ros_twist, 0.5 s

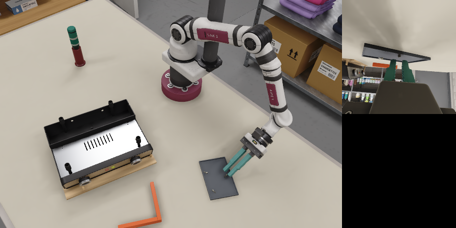R 168 415 28, 83 -8 -54, 10 100 0, 12. Camera 692 695 970, -44 -48 -76, -75 66 1

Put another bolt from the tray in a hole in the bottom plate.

twist: {linear: {x: -0.001, y: -0.006, z: -0.023}, angular: {x: 0.00, y: 0.00, z: 0.10}}
gripper: {position: 0.012}
